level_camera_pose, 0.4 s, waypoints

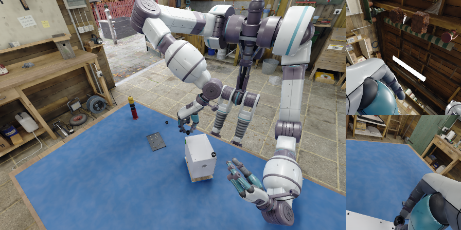R 48 596 596, 3 100 -5, -100 3 6, 6, tips 23 39 153, 24 76 155, 9 55 79. L 201 541 349, -45 -35 82, 63 52 57, 19, tips 21 -31 153, 22 -86 155, 9 -54 92. Base. Camera 843, -3 64 77, 100 5 0
R512649399503600495400503506006t500500500i500500500m500500500 L550635337455465582563552557019t500500500i500500500m500500500 B500500500

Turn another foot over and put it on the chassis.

R512656400500600498400500505000t500511497i501488497 L551635337m500499500
